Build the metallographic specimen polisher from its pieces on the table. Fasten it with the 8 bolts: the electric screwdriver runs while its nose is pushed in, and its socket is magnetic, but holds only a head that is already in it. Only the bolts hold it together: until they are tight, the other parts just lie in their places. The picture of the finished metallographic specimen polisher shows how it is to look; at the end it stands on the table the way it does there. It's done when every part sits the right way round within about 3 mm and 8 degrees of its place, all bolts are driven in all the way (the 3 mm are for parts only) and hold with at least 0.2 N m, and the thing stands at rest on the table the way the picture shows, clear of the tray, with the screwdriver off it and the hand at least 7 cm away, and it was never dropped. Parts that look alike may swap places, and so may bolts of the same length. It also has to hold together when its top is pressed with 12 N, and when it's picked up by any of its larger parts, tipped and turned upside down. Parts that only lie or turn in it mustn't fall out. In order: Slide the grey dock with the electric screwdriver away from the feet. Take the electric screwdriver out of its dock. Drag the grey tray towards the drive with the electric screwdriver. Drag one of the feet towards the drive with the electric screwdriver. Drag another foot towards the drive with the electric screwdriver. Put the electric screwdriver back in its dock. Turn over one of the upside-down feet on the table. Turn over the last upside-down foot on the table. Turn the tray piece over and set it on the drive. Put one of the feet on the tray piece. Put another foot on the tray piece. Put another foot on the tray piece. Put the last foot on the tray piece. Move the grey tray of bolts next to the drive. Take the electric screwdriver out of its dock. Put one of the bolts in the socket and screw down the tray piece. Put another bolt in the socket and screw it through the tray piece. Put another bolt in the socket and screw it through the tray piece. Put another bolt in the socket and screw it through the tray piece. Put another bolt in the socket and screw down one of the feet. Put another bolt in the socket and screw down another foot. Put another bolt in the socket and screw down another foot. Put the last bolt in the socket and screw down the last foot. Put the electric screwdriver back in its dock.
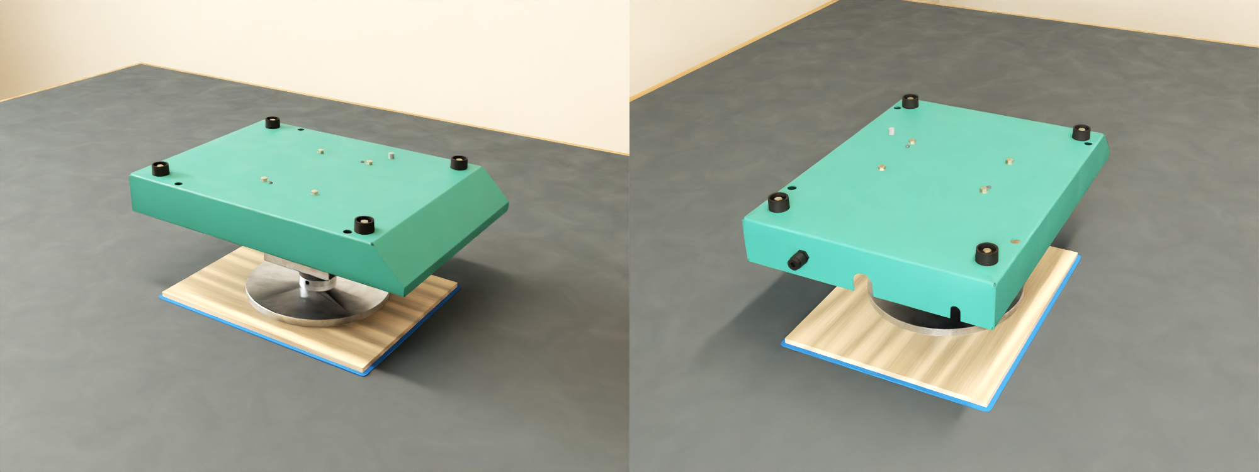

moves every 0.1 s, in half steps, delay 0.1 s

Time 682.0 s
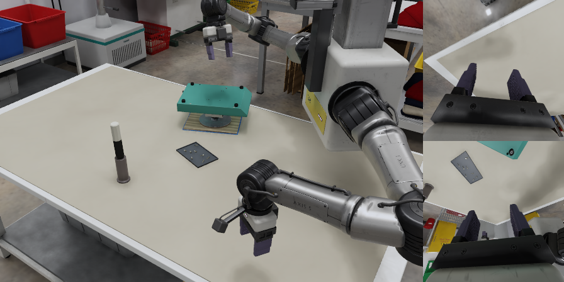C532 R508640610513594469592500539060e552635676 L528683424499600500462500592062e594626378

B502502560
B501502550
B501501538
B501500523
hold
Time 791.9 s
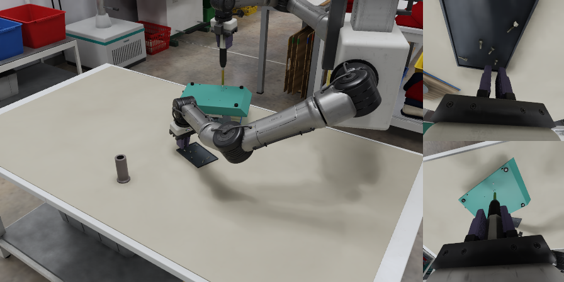C532 R516645660506599509583500444028e581606700 L472721592491599513420500440012e517669515

R501516502 L496514501
R498512501 L496508501
R500508500 L498506501
R500506500
R500504500 L500502500500500500494
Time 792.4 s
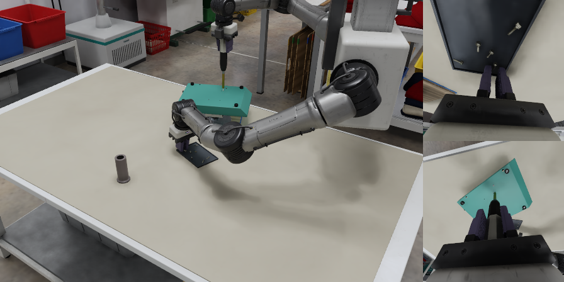C532 R517649660506599509583500444028e582608701 L472724592490599513421500438012e518670516

R500502500
R500504500
R500502500
R498502501
hold
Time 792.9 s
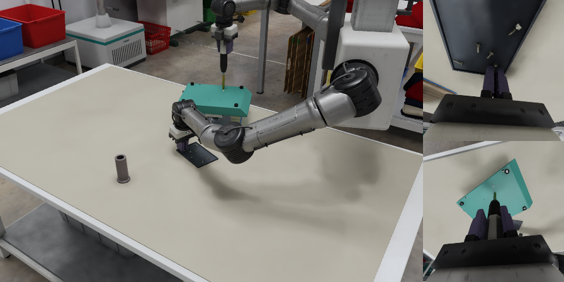C532 R517650660506599509583500444028e582609701 L472724592490599513421500438003e518670516

hold
hold
hold
R500498500
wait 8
L501500502500500500497
hold
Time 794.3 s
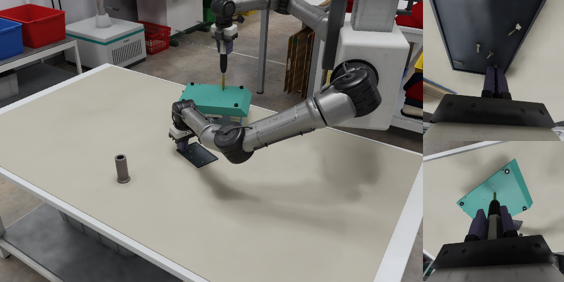C532 R517651660506599509583500444028e582609701 L472724592490599513421500438003e518670516

hold
L500500500500500500509
L500500500500500500497
hold
hold
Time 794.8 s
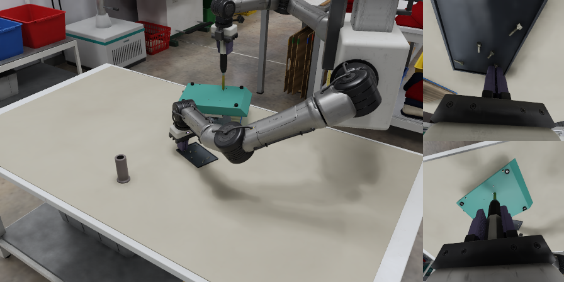C532 R517651660506599509583500444028e582609701 L472724592490599513421500438001e518670516

L498500501500500500509
hold
hold
hold
hold
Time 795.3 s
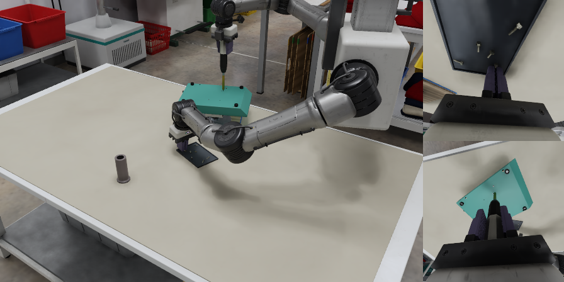C532 R517651660506599509583500444028e582609701 L472724592491599513421500438002e518670516

L500500500501500502509
hold
hold
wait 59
R497502499
R497506499
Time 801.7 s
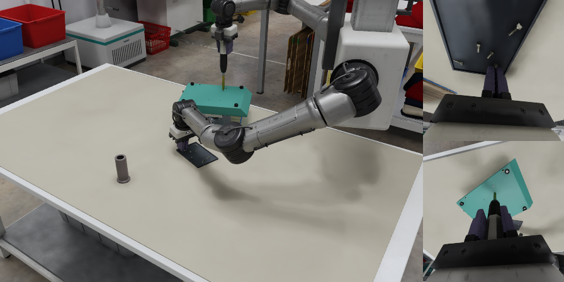C532 R517651660506599509583500444028e582609701 L472724592490599513421500438002e518670516

R500506500e500496500
R500508500
R500512500
R500512500
hold
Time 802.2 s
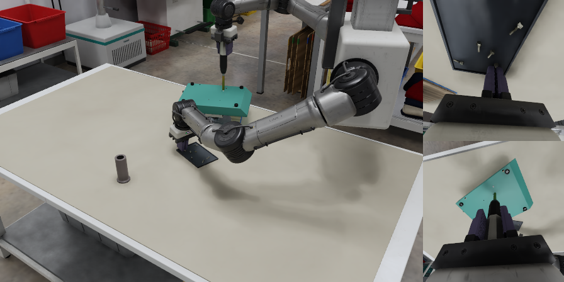C532 R516652660507599509583499444028e581608701 L472724592490599513421500438002e518670516

hold
hold
hold
hold
hold
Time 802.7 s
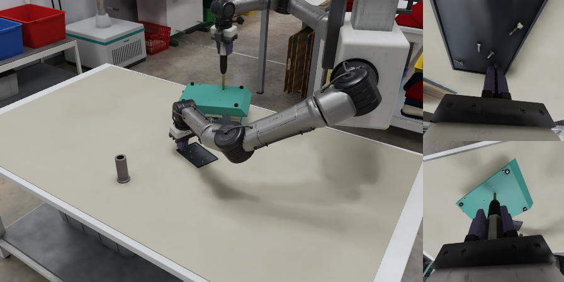C532 R516652661507599509583499444028e581609701 L472724592490599513421500438002e518670516

hold
hold
hold
hold
hold
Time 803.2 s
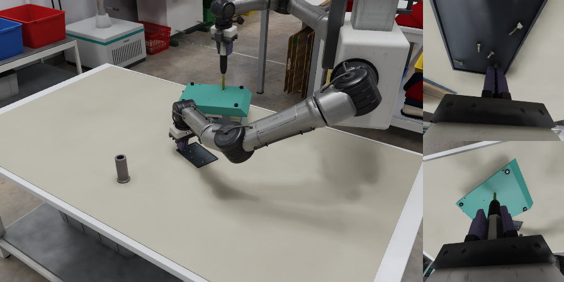C532 R516652661507599509583499444028e581609701 L472724592490599513421500438002e518670516

hold
hold
hold
hold
hold
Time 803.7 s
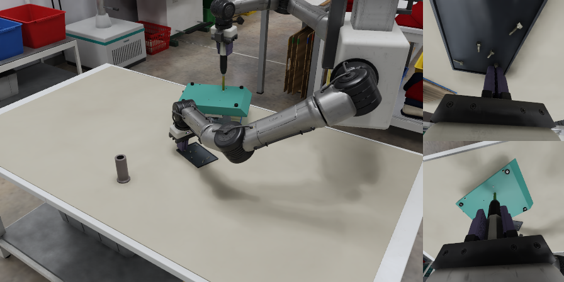C532 R517652661507599509583499444028e581609701 L472724592490599513421500438002e518670516

hold
hold
hold
hold
hold
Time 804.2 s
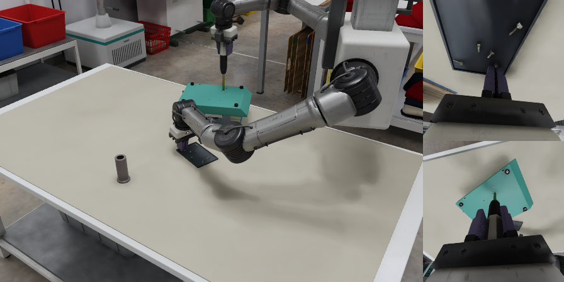C532 R517652661507599509583499444028e581609701 L472724592490599513421500438002e518670516

hold
hold
hold
hold
hold
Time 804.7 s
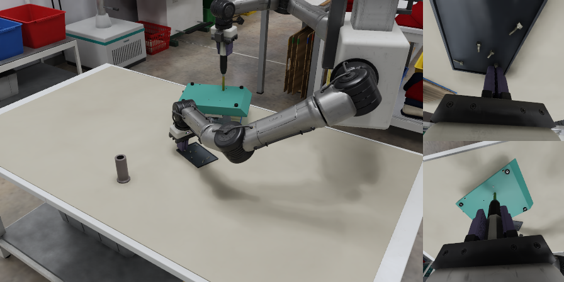C532 R517652660507599509583499444028e581609701 L472724592490599513421500438002e518670516

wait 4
L506494498
R500508500 L514486497
L528488496
L541498496
L547504496
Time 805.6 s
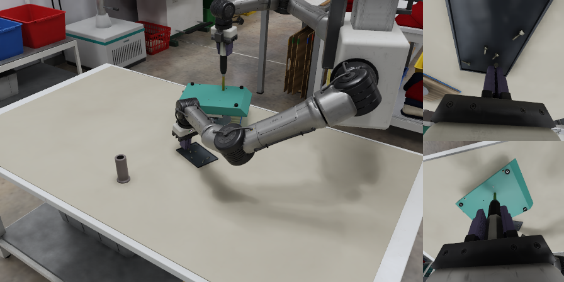C532 R516652661507599509583499444028e582609701 L476722592489599513421500438002e518670514

L549502496499500498500
L546500497
R498508501 L541502496
L528506496e500506489
L512510498
